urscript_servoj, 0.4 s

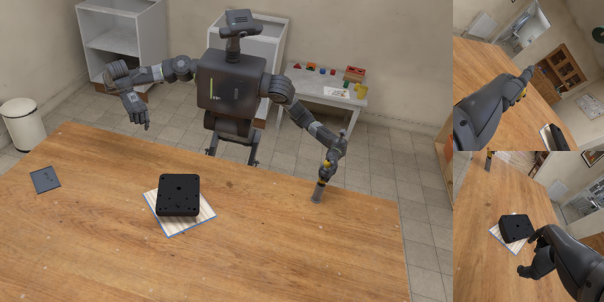R joints 54 66 -20 118 102 -91 -13, 377 -269 295, 0 0 -100, 50 86 0, 38, tips 15 10 124, 15 83 125, 6 43 74, -10 40 66, -21 39 60. L joints -36 21 57 112 130 -55 9, 274 447 199, 57 -82 2, -82 -58 -2, 0, tips 65 -95 80, 22 -56 87, 5 -53 87, -12 -52 86, -31 -62 86. Torso joints 265. Base. Camera 1379 323 1126, -75 -17 -65, -28 96 7
servoj([0.9485, 1.1481, -0.3406, 2.0583, 1.7766, -1.5860, -0.2330]) # right
rq_move(153) # right
set_thumb([0.015, 0.010, 0.124]) # right
set_index([0.015, 0.083, 0.125]) # right
set_middle([0.006, 0.043, 0.074]) # right
set_ring([-0.010, 0.040, 0.066]) # right
set_little([-0.021, 0.039, 0.060]) # right
servoj([-0.6312, 0.3622, 0.9897, 1.9619, 2.2653, -0.9566, 0.1644]) # left
rq_move(255) # left
set_thumb([0.065, -0.095, 0.080]) # left
set_index([0.022, -0.056, 0.087]) # left
set_middle([0.005, -0.053, 0.087]) # left
set_ring([-0.012, -0.052, 0.086]) # left
set_little([-0.031, -0.062, 0.086]) # left
set_torso([0.265])
set_base([0.000, 0.000, 0.0000])

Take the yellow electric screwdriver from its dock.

servoj([0.9470, 1.1486, -0.3402, 2.0583, 1.7765, -1.5851, -0.2337]) # right
rq_move(152) # right
set_thumb([0.014, 0.010, 0.124]) # right
set_middle([0.006, 0.044, 0.074]) # right
servoj([-0.5850, 0.3603, 0.9646, 1.9416, 2.2949, -0.9509, 0.1151]) # left
rq_move(254) # left
set_index([0.022, -0.053, 0.083]) # left
set_middle([0.005, -0.051, 0.082]) # left
set_ring([-0.012, -0.050, 0.083]) # left
set_little([-0.030, -0.059, 0.085]) # left
set_base([0.000, 0.000, -0.0004])
